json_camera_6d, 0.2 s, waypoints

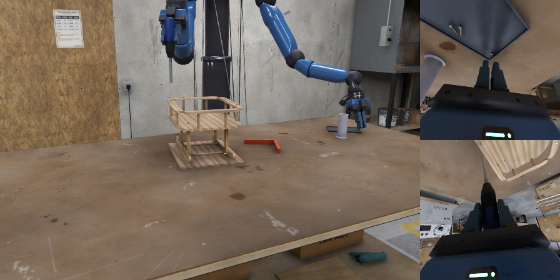R -144 -358 1288, -9 92 -38, 99 4 -15, 36. L 698 -66 1646, 12 98 -13, 96 -8 28, 10. Base. Camera 406, 0 -96 -26
{"right": {"position": [-0.144, -0.358, 1.288], "rotation": [0.123, 0.387, 0.914, 0.988, 0.036, -0.148], "gripper": 0.036}, "left": {"position": [0.698, -0.066, 1.646], "rotation": [-0.268, 0.159, 0.950, 0.956, -0.077, 0.283], "gripper": 0.010}, "base": [0.000, 0.000, 0.000]}

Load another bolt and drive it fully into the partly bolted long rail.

{"right": {"position": [-0.145, -0.360, 1.289], "rotation": [0.123, 0.389, 0.913, 0.988, 0.035, -0.148], "gripper": 0.000}, "left": {"position": [0.696, -0.075, 1.644], "rotation": [-0.275, 0.104, 0.956, 0.956, -0.076, 0.283], "gripper": 0.010}, "base": [0.000, 0.000, 0.000]}
